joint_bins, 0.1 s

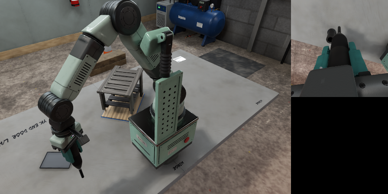R joints -66 25 28 110 -15 49 72, 17 409 1052, 1 0 -100, 49 -87 1, 37. Camera -491 473 1644, 63 -48 -61, -62 -79 -2

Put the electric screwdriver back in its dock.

128 134 138 127 119 128 143 74
